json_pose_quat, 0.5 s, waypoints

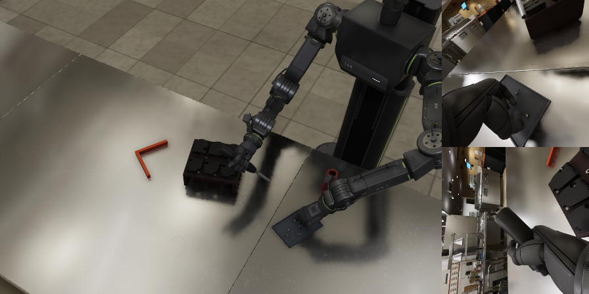R 733 -48 224, 72 65 24, 62 -45 -65, 0, tips 30 53 87, 17 30 59, 5 29 59, -7 25 56, -18 24 54. L 604 164 20, -19 -6 -98, -85 51 13, 3, tips 14 -28 90, 15 -51 92, 6 -36 62, -8 -34 56, -17 -33 50. Base. Camera 1361 515 1326, -45 -46 -76, -71 71 0
{"right": {"position": [0.733, -0.048, 0.224], "rotation": [0.527, -0.616, 0.001, -0.586], "gripper": 0.000, "thumb": [0.030, 0.053, 0.087], "index": [0.017, 0.030, 0.059], "middle": [0.005, 0.029, 0.059], "ring": [-0.007, 0.025, 0.056], "little": [-0.018, 0.024, 0.054]}, "left": {"position": [0.604, 0.164, 0.020], "rotation": [0.096, 0.495, -0.863, -0.023], "gripper": 0.003, "thumb": [0.014, -0.028, 0.090], "index": [0.015, -0.051, 0.092], "middle": [0.006, -0.036, 0.062], "ring": [-0.008, -0.034, 0.056], "little": [-0.017, -0.033, 0.050]}, "base": [0.000, 0.000, 0.000]}

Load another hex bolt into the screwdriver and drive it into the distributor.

{"right": {"position": [0.733, -0.048, 0.225], "rotation": [0.523, -0.619, -0.003, -0.586], "thumb": [0.029, 0.055, 0.086], "index": [0.017, 0.038, 0.047], "middle": [0.006, 0.038, 0.048], "ring": [-0.009, 0.037, 0.043], "little": [-0.018, 0.034, 0.038]}, "left": {"position": [0.606, 0.164, 0.018], "rotation": [0.079, 0.296, -0.952, -0.003], "thumb": [0.014, -0.029, 0.090], "index": [0.015, -0.051, 0.091]}}
